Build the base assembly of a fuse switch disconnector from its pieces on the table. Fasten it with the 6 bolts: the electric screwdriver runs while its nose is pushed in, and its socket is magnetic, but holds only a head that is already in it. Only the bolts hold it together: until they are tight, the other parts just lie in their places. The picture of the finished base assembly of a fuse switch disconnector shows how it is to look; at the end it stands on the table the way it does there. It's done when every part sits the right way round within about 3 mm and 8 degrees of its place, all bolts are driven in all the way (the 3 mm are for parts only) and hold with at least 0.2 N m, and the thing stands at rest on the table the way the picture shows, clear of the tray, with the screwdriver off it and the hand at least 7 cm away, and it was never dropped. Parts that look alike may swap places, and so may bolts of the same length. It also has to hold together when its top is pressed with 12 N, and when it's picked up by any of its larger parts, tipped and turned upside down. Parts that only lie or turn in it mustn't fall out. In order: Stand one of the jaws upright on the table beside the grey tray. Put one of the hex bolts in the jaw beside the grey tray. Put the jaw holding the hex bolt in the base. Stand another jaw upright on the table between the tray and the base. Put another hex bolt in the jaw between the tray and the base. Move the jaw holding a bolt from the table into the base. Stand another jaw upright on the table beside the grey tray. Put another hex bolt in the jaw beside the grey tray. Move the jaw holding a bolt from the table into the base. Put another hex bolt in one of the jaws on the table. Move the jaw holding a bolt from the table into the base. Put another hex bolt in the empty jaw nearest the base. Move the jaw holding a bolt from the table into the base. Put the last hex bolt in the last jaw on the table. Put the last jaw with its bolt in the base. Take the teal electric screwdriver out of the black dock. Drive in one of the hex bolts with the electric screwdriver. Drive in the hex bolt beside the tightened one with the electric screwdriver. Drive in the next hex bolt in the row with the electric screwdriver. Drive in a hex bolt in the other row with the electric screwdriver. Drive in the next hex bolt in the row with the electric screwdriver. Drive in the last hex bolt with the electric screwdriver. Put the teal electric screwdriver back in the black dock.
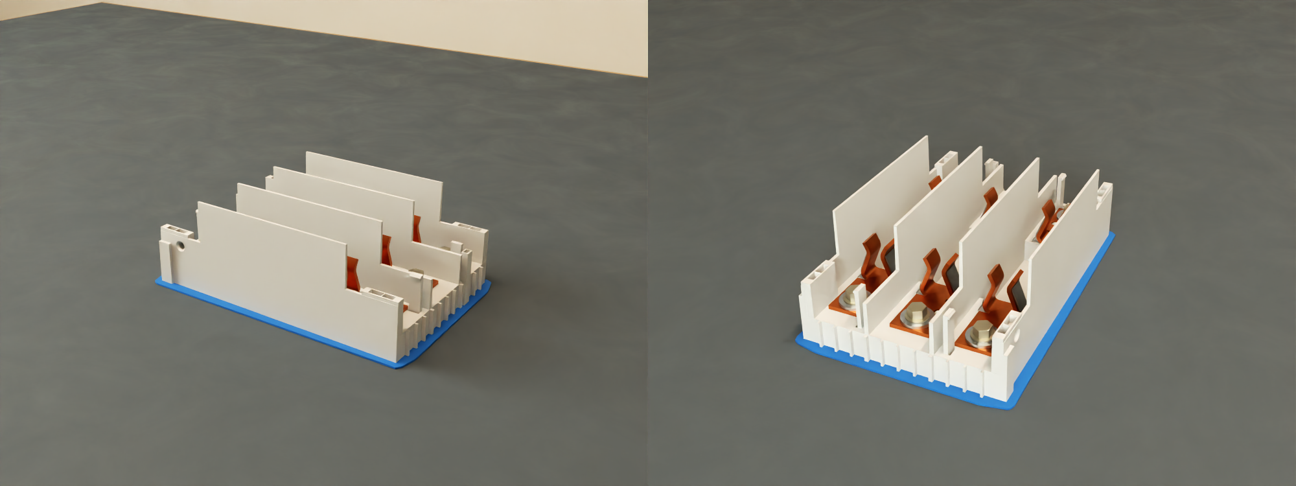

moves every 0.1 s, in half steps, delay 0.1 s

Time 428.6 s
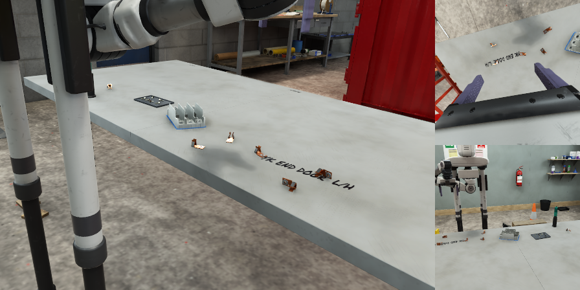C523 R537523476500600500431500573110e514499397

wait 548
B500502500
B501506500
B502511500
B503515500
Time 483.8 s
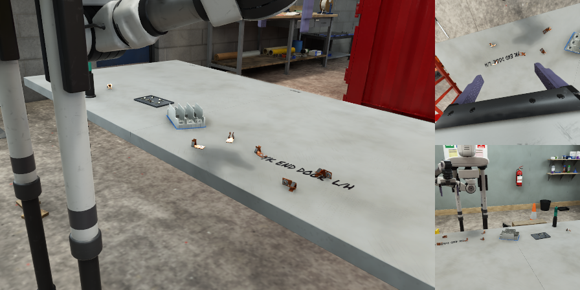C523 R536523478500600500431500573110e513499398

B504520500
B505524500
B505528500
B506532500
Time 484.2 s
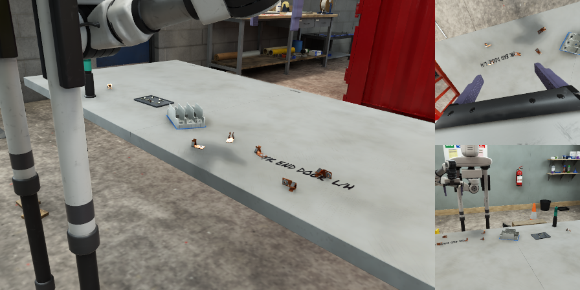C523 R531523486500600500431500573110e508499406

B507535500
B507538500
B507540500
B508543500
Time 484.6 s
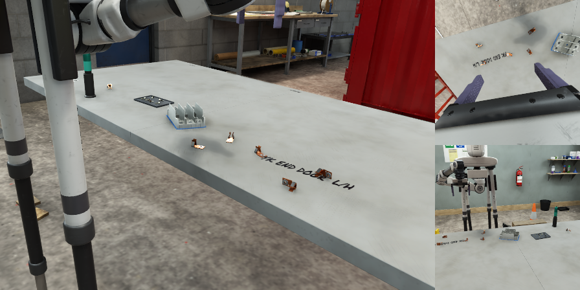C523 R523523499500600500431500573110e500499419

B509544500
B509545500
B509546500
B508547500
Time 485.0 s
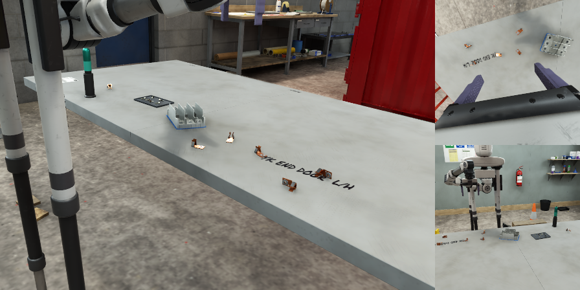C523 R513523515500600500431500573110e489499435

B508546500
B508545500
B509544500
B508542500
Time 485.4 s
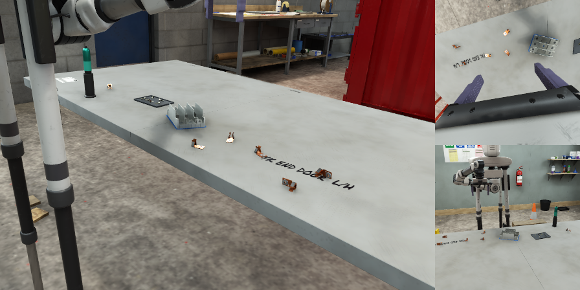C523 R502523531500600500431500573110e479499451

B508540500
B507537500
B507535500
B506531500
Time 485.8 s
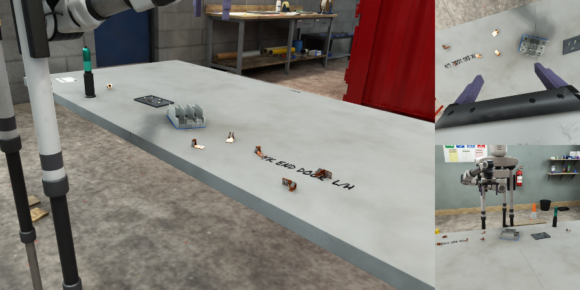C523 R494523545500600500431500573110e471499465

B505527500
B504523500
B503519500
B503515500
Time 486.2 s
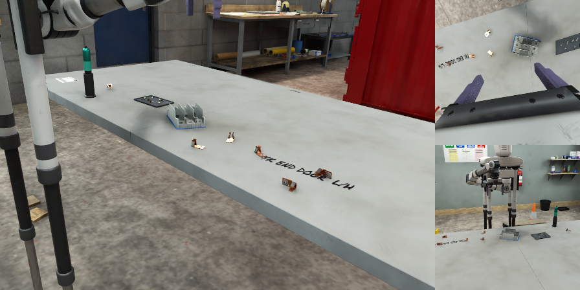C523 R488523553500600500431500573110e465499473

B502510500
B501505500
hold
hold
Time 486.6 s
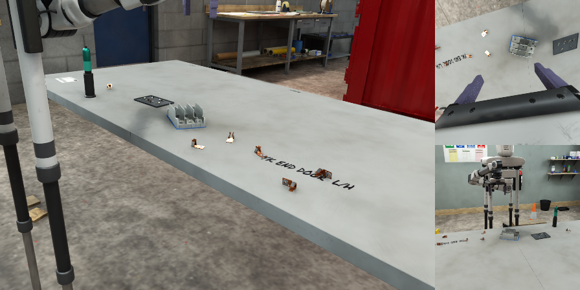C523 R486523555500600500431500573110e463499476

hold
hold
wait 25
R498502502500500500460
R491506511500504500460e494482500
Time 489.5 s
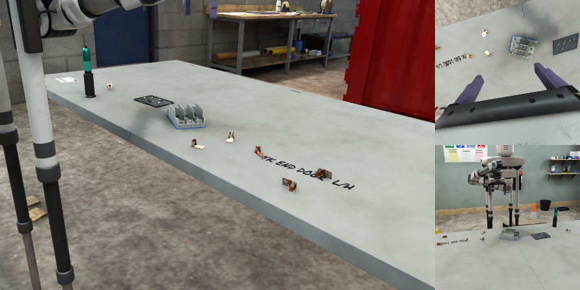C523 R486523555500600500431500573110e464499475

R479514525500512500460e488466503
R462528544500520500500
R447538563500528500460e508478530
R438544573500532500460
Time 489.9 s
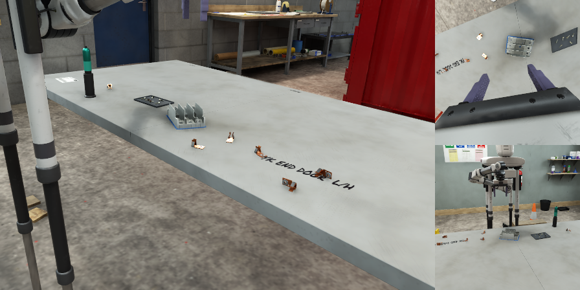C523 R479528564500600500441500581068e463494479

R436544575500534500460e523492551
R436544577502534500500
R436546579502536500500
R432546578502536500500
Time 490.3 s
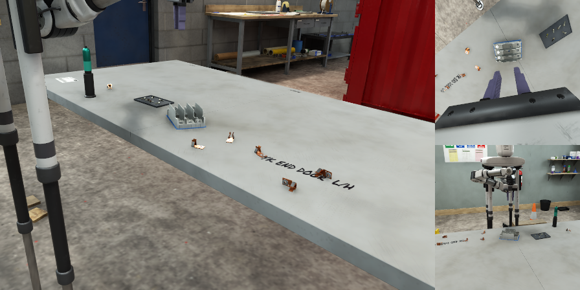C523 R466537580501600500463501593028e468491491

R428548578500536500500e524502579
R430548578500534500500e533524588
R432548580502534502500e531534594
R436544579502536500500
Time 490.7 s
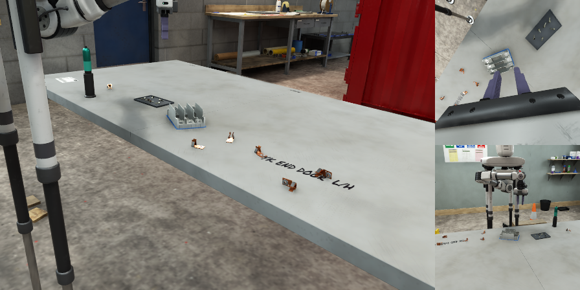C523 R452547596501600500487501599028e473494508

R436544577502536500500
R434546578502536500500
R432550580502536500500
R434550580500534500500
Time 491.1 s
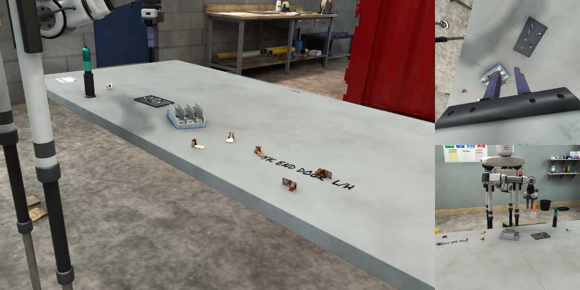C523 R438557612501600500513500599028e473494529

R434546578500534500500
R436546577502536500500
R436548577502536500500
R436548577502536502500
